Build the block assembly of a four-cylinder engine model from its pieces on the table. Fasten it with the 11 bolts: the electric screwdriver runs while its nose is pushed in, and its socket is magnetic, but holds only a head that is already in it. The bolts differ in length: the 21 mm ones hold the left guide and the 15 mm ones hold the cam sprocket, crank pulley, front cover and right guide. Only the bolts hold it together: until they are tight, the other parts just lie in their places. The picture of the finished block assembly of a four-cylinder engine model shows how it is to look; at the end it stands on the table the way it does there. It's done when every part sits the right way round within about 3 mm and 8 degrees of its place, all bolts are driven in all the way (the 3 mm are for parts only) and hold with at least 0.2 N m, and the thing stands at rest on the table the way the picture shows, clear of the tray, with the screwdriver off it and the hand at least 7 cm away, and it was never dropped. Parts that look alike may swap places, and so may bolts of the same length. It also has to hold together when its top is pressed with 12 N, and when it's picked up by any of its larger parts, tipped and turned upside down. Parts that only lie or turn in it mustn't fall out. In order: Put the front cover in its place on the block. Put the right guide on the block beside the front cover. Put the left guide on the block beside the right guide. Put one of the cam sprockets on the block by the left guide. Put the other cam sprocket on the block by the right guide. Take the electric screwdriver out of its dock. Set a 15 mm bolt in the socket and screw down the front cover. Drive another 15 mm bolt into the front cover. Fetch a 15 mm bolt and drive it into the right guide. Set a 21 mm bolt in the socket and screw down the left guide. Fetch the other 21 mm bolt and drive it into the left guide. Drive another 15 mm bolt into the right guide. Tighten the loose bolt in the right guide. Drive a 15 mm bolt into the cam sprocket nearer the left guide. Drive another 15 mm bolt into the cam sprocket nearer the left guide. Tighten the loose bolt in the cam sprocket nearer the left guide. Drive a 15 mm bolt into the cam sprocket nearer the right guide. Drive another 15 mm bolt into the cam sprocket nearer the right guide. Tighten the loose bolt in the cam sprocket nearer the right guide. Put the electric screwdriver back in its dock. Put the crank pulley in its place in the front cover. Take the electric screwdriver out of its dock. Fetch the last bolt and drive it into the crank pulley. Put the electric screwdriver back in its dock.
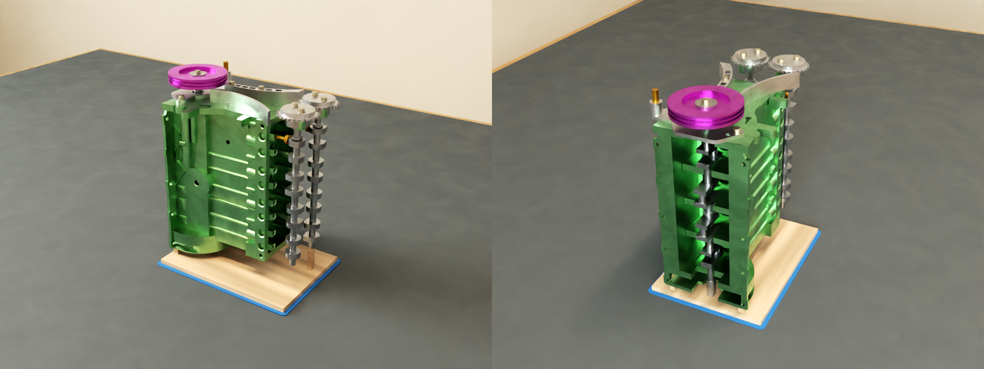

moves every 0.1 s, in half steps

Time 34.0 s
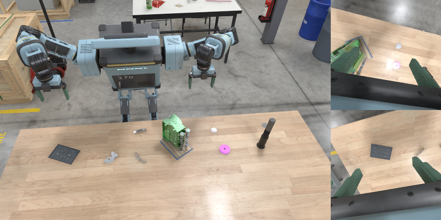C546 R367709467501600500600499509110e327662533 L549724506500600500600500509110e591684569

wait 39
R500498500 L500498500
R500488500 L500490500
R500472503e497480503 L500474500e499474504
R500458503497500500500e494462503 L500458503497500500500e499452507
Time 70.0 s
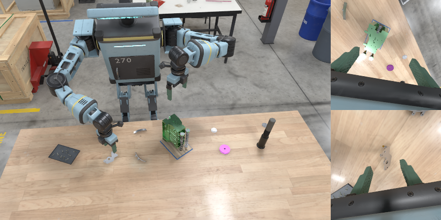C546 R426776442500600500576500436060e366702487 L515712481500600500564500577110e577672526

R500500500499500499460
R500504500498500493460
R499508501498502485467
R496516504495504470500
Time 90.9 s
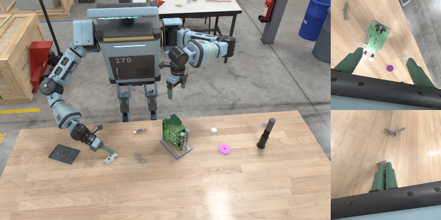C546 R427791445578559479535431436003e340731513 L514712481498600500562501578089e577672525

R500470503503502497500e488478495 L465496500499476518460
R503456506508504497500 L446492502500462527460
R510440510520508494500 L432488503500450535460
R519430515531512490500 L422488502500442541472
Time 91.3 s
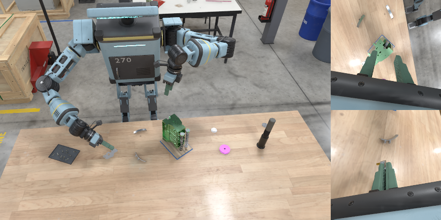C546 R428783446578559480531435430003e337725511 L504711482481598497539511591038e577673525

R526422519543516488500 L418484498500440544500e506506505
R531420526553520487500 L415482498499438545500
R535420530559522486500 L415480498499438545500
R535420530560522491500 L418480498499438545500
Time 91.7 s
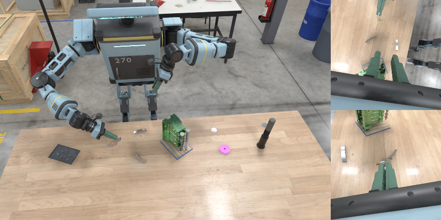C546 R436764452582557492512469406003e335716508 L483706481453586479484515597025e578675526

R535418530561522493500 L423482497499442543500
R534420531559522498500 L433486498499450537500
R532420530559522501500e509448476 L448490498498462528500
R531422529561522505500 L466492498499474518500
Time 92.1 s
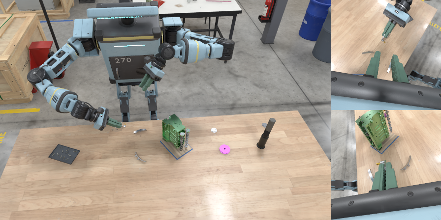C546 R443746459582557504496513401003e336706503 L470703480444573461450508586025e575675523

R531424529558522508500 L482496499500486511500
R534424531557522512500
R534422531556522516500
R531422531554524518500
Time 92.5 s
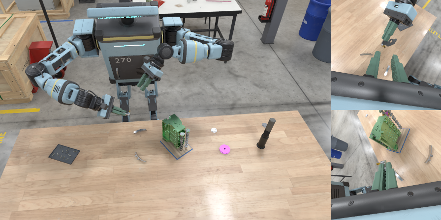C546 R450730465578561516477551417003e340695498 L469703480443571459446506584025e574675522

R531422531553526522500e530428476
R531424531551526525500
R528432526545524525500
R525440520539522523500
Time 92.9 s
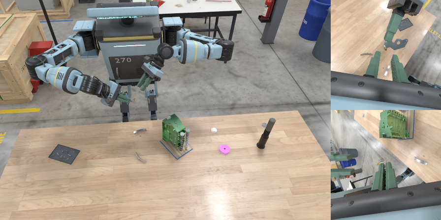C546 R456714472570567525452570446003e348680493 L469703480443571459446506584025e574675522

R519454515528518517500
R512468511517512511500
R505484507509506505500
R501494501
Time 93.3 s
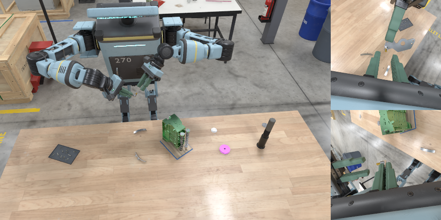C546 R458708474567569527443571458003e352673492 L469703480443571459446506584025e574675522

hold
R501500499500500500500
R500500500
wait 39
L499502499
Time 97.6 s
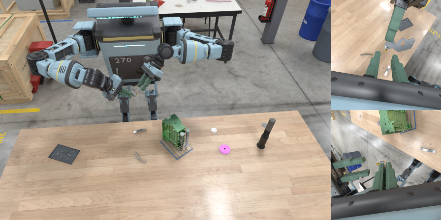C546 R458708474567569527443571458003e352673492 L469703480443571459446506584025e574675522

L494506495e496494496
L487514491
L480522487499498499500
L475528485
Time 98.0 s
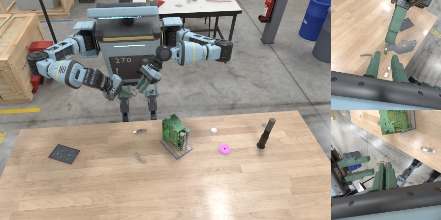C546 R458708474567569527443571458003e352673492 L466706478444571458446507584025e572675519

L478526485
L484520488
L490512490
L494508495
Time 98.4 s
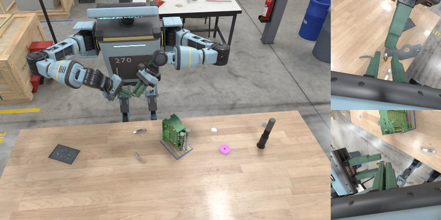C546 R458708474567569527443571458003e352673492 L463710476444571458446507584025e569677516

hold
hold
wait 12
L499500499500500500475
hold
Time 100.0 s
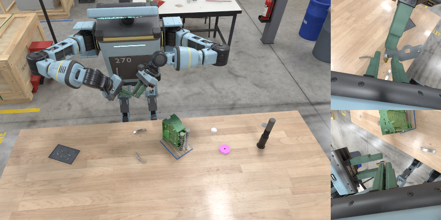C546 R458708474567569527443571458003e352673492 L462711475444571458446507584024e568678515

L500500500
hold
hold
hold
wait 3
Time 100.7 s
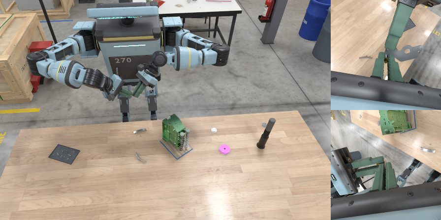C546 R458708474567569528443571458003e352673492 L462711475444571458446507584009e568678515

R500500500500500500515
R500500500500500500510
hold
hold
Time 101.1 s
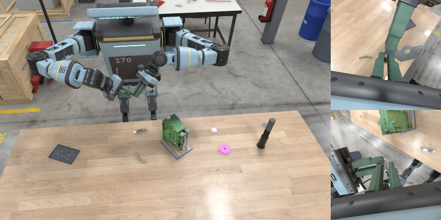C546 R458708474567569528443571458013e352673492 L462711475444571458446507584009e568678515

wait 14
R496496499
R491492498
R483484492
R474476490
